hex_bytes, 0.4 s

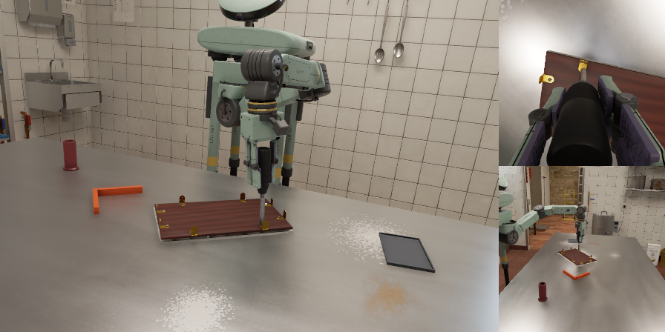R 51 263 800, 9 100 1, -86 9 -50, 34. Base. Camera 403, 2 29 96, 100 -8 0

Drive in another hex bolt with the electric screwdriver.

7D98837FF91884F996FF0800800800
